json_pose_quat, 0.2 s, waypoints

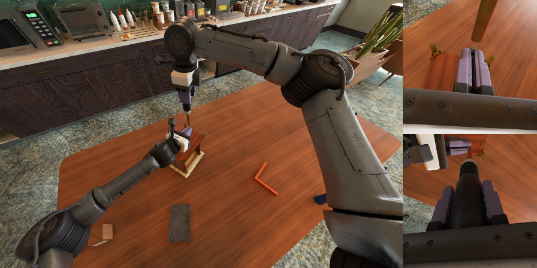R 592 -166 456, 1 1 -100, 73 -69 0, 34. L 589 -150 262, 53 -80 -28, -83 -56 0, 3. Base. Head -27 54. Camera 225 -33 761, 52 -27 -81, -45 -89 0
{"right": {"position": [0.592, -0.166, 0.456], "rotation": [0.004, -0.918, -0.396, -0.005], "gripper": 0.034}, "left": {"position": [0.589, -0.150, 0.262], "rotation": [0.283, 0.707, -0.376, 0.528], "gripper": 0.003}, "base": [0.000, 0.000, 0.000], "head": [-0.471, 0.942]}

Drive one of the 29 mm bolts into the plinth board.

{"right": {"position": [0.591, -0.166, 0.450], "rotation": [0.004, -0.918, -0.398, -0.006], "gripper": 0.000}, "left": {"position": [0.589, -0.149, 0.262], "gripper": 0.005}, "head": [-0.473, 0.941]}
